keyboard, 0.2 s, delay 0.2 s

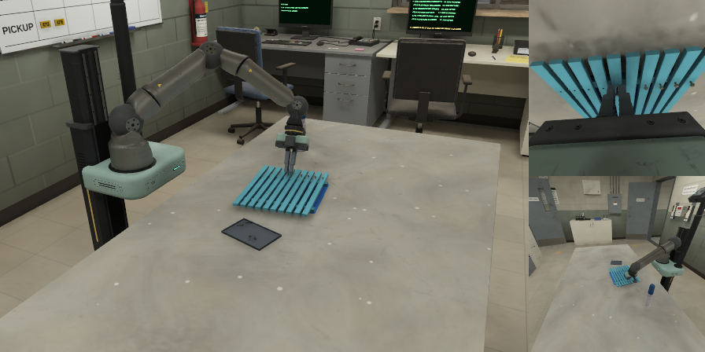R 76 683 1520, -15 89 -43, 95 0 -33, 6. Base. Camera 725, -1 42 91, 100 2 0

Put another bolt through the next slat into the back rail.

> x6
